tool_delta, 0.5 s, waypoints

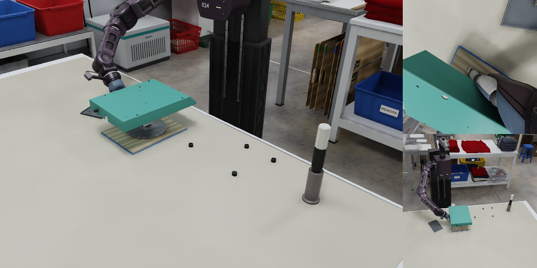R -248 610 1202, 58 -1 -82, 10 99 6, 0, tips 53 82 66, 19 35 48, 4 37 47, -10 37 45, -24 39 45. Base. Camera 705, 0 51 86, 100 -1 0

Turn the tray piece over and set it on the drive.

R498502500500497500500t501499501i500502499m500502498r500501499l500500500 B500500500
